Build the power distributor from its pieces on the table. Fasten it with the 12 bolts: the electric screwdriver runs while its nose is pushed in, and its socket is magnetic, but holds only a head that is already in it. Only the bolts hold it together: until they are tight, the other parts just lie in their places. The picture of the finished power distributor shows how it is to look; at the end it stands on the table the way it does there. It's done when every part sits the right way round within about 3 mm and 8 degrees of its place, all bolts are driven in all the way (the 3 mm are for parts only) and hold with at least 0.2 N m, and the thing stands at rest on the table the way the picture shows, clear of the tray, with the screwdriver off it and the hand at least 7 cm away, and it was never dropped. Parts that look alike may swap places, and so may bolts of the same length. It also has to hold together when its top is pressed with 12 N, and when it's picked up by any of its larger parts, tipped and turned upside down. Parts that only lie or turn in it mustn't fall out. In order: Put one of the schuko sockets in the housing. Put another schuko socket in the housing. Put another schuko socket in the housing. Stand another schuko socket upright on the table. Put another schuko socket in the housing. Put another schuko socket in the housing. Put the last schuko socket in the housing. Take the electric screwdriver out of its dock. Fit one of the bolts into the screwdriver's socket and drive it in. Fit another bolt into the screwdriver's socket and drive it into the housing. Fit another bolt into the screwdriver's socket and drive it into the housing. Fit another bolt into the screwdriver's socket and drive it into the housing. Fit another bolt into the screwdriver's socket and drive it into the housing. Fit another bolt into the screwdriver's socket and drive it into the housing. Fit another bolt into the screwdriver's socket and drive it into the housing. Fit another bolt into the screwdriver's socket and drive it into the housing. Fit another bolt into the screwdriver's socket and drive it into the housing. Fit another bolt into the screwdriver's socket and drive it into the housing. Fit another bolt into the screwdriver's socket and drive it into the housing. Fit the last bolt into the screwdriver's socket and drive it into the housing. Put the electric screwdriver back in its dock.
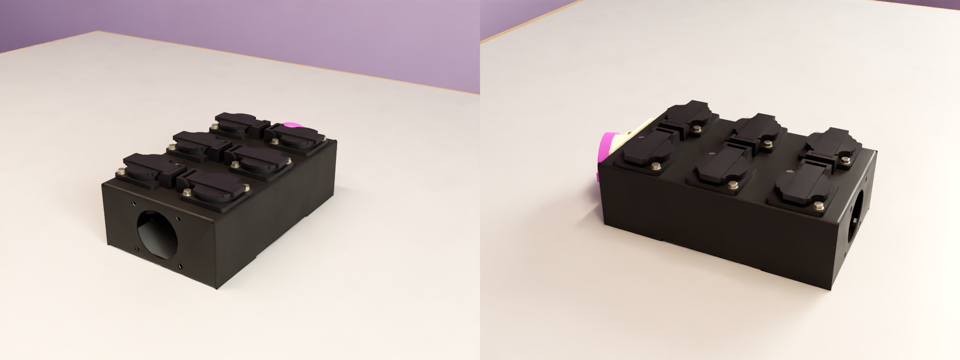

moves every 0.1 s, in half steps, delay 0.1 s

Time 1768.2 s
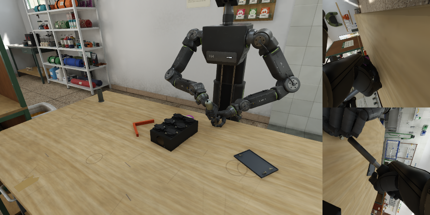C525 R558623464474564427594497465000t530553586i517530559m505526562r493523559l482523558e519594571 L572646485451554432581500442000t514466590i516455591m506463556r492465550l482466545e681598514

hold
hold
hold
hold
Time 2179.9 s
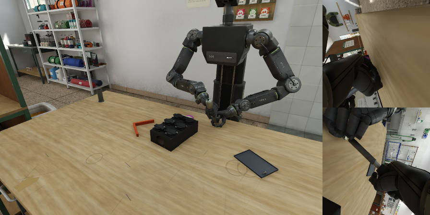C525 R559622466471558424594503466000t530554586i517530558m505526562r493523559l482523558e523598575 L572646485450554432581501441000t516466590i516455591m506462553r491464547l482465542e682598513

R522478523470504527500
R519480526472504526500
R517482527473506525500 L500498503t500495497
R515486524478504521500
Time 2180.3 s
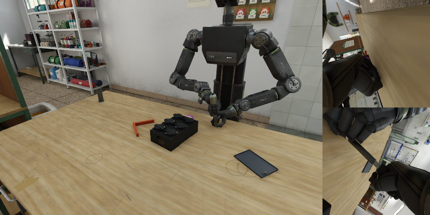C525 R562618469462539416592511463000t530554586i516530558m505526562r493523559l482523558e529604582 L572646485450554432581501441000t516466590i516455591m506462553r491464547l482465542e682598513

R512490519484504515500
R508494511492502509500
R503498508
R501500504i501507488
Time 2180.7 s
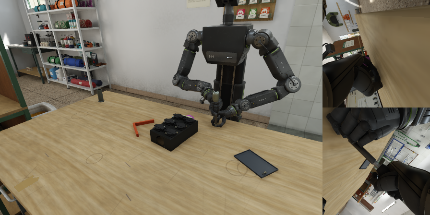C525 R564616472457528414590516460000t530554586i516530558m505526562r493523559l482523558e533606586 L572646485450554432581501441000t516466590i516455591m506462553r491464547l482465542e682598513

R500500503
R500500503
R501500502
R502500503
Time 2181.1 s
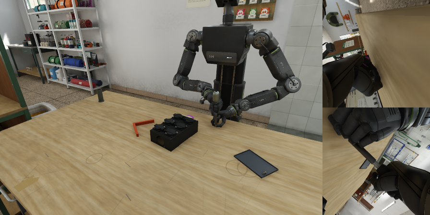C525 R564617472457528414590516460000t530553586i517530558m505526562r493523559l482523558e533606586 L572646485450554432581501441000t516466590i516455591m506462553r491464547l482465542e682598513

hold
hold
hold
hold
hold
hold
hold
Ri500507488
hold
hold
hold
Rl499511479
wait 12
Lt500494497
hold
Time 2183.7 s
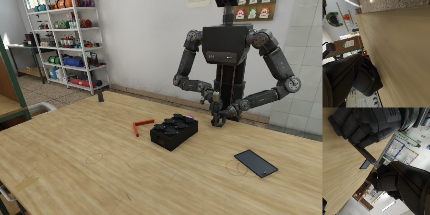C525 R564617472457528414590516460000t530554586i517530558m505526562r493523559l482523558e533606586 L572646485450554432581501441000t516466590i516455591m506462553r491464547l482465542e682598513

hold
Ri501507488
hold
Rm499513488
